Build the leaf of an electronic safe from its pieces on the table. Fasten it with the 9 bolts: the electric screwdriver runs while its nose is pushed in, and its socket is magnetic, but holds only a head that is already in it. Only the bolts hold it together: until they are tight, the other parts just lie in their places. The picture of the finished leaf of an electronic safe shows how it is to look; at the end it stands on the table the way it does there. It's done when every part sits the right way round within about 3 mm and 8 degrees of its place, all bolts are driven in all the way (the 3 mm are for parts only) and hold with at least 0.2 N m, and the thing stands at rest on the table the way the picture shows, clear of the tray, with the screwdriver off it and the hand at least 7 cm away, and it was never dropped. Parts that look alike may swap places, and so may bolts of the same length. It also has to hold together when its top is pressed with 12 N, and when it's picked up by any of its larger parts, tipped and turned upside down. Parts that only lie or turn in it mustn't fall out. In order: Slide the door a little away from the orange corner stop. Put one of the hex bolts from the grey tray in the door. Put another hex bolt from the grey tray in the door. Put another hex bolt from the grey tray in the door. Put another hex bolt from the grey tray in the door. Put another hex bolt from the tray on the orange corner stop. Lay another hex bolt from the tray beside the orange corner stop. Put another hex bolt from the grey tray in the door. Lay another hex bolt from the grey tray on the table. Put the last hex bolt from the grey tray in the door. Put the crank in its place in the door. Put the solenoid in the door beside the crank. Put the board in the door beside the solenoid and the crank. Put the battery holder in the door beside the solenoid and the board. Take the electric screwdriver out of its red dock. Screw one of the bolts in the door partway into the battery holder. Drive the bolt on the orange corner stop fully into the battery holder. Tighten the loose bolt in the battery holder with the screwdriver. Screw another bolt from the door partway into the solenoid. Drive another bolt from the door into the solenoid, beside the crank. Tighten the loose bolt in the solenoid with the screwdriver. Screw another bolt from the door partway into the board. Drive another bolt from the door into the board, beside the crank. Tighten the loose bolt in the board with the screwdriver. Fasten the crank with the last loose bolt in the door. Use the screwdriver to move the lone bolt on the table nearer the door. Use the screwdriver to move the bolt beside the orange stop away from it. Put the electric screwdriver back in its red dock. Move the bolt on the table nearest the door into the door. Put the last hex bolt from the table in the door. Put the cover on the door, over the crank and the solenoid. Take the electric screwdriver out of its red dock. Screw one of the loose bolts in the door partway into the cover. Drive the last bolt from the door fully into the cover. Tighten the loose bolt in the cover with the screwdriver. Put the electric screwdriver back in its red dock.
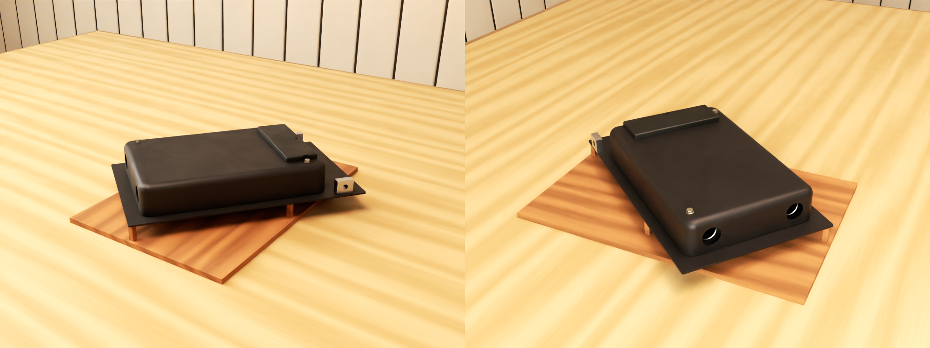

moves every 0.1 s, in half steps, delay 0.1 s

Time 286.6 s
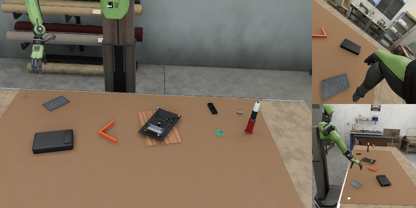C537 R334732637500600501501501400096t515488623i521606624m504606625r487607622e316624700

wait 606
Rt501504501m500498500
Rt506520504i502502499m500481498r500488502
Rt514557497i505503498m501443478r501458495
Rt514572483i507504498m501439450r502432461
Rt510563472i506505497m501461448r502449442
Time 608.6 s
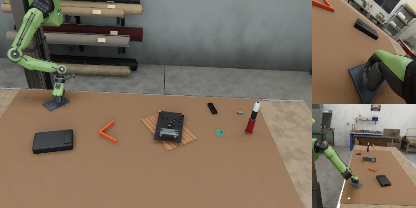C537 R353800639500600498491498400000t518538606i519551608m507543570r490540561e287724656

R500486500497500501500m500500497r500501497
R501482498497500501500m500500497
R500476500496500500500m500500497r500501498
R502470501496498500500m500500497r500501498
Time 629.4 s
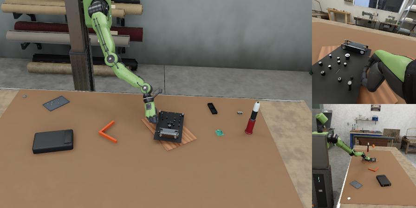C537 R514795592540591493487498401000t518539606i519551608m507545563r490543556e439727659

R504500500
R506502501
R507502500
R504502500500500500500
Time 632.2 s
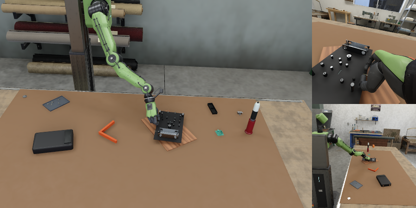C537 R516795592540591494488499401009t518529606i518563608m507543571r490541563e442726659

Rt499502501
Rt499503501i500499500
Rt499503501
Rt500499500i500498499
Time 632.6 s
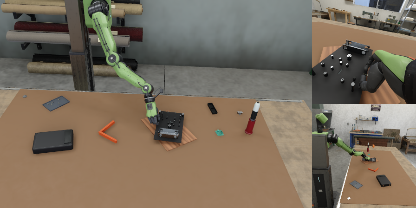C537 R516794592541591494488499401006t518531606i518561608m507543574r490540566e442726659

R498500499t500502499i501496498m500501499r500500499
R497492498t500505498i501494497m500500497r500500497
R492484497496500500500m500500497
R487476499496502500500t499500501i499503502m499500502r500500502
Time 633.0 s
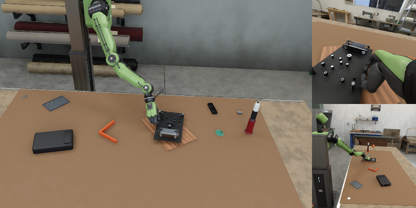C537 R516794592540591493487498401000t518535605i519556606m507543571r490540564e439726659

R476474501493504500500t500498502m499500502
R465472506493504500500m500500502
R469480509493502500500m500500501
R482488505i500501500
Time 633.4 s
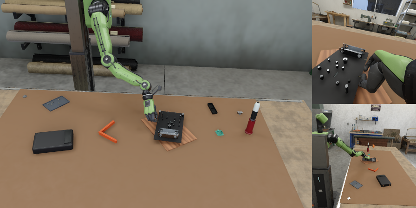C537 R510788592540591488485494401003t518534606i518559608m506543573r490540566e429727655

hold
hold
hold
hold
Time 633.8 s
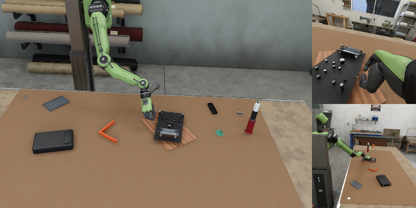C537 R509788593540591487485493401003t518533606i518560608m506543574r490540566e428727654

hold
hold
hold
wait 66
R500492500
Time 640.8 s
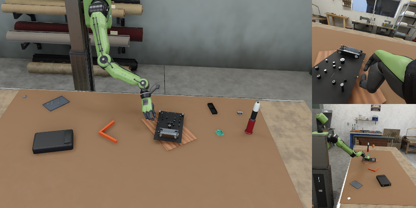C537 R509788593540591487485493401003t518533606i518560608m506543574r490540566e428727654

R500478500497500501500
R498462499494502501500
R497452501493504500500
R498450503493504500500
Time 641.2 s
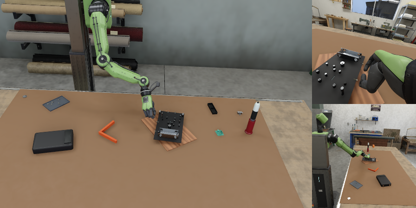C537 R509782592539591484484490402003t518533606i518560608m506543574r490540566e426726653

R499450506493502500500
R501460506
R501478503497500501500
hold
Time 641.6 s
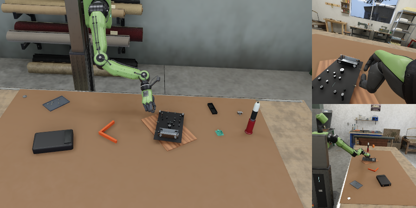C537 R508773593539590480483485403003t518533606i518560608m506543574r490540566e423723650

R500500500500500500500
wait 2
B500500498
R493502496500502500500 B500500490
R476504485498506499500 B500500477
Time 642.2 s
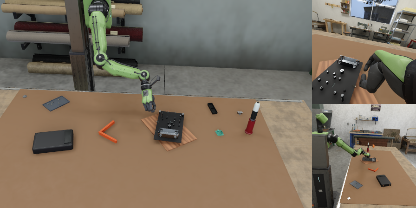C537 R507773592539590479481485403003t518533606i518560608m506543574r490540566e422722649

R453506469496510500500 B500500461
R434508459493512500500 B500500447
R427510458493514501500 B500500436
R432510466494512499500 B500500429
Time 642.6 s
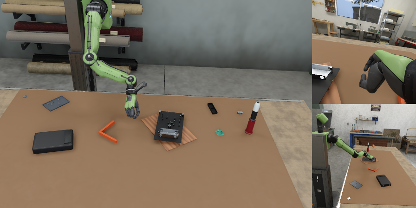C537 R477774574534589469464481408003t518533606i518560608m506543574r490540566e408720645

R445506476494510499500 B500500424
R458504486496508500500 B500500422
R475502494 B500500424
R494500500 B500500429
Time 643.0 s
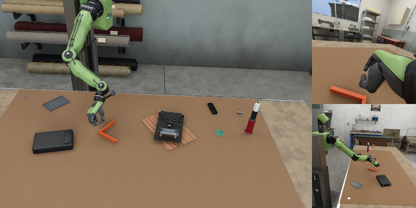C537 R424776557523587457440479423003t518533606i518560608m506543574r490540566e378717643

R514496503500498500500 B500500437
R536494505502496500500 B500500447
R552492505504492498500 B500500461
R568490504506488498500 B500500476
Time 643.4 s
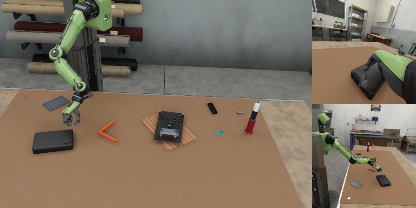C537 R393775555517588455429480433003t518533606i518560608m506543574r490540566e358717647

R580488505506486498500
R582488506506486496500
R568492505504488496500
R542496503504492498500
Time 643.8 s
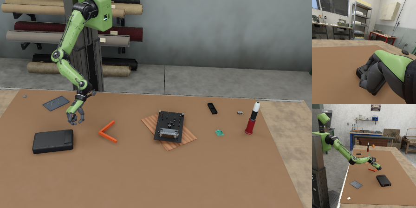C537 R403773556522589460433484427003t518533606i518560608m506543574r490540566e360721648

R518498502
R506500502
hold
R502500500
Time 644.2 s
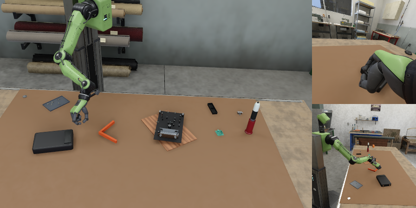C537 R408773556523590462435485426003t518533606i518560608m506543574r490540566e364723648

R500500500
hold
R500500500
E498500
E481504
E453511
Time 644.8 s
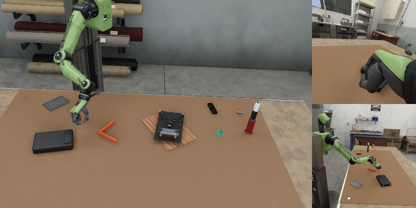C537 R408773556523590462435485426003t518533606i518560608m506543574r490540566e364723648

E425518
E411522
E420519
E446513
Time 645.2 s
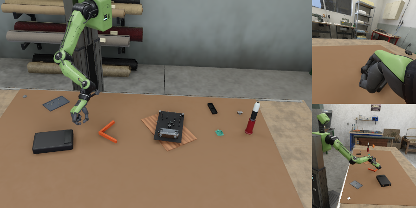C537 R408773556523590462435485426003t518533606i518560608m506543574r490540566e364723648

hold
hold
hold
hold
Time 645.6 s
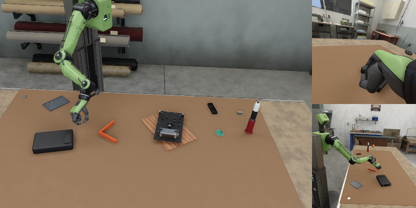C537 R408773556523590462435485426003t518533606i518560608m506543574r490540566e364723648

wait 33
R500494500
R500480500e500480500
R500462500e500462500
R501450502e501448502
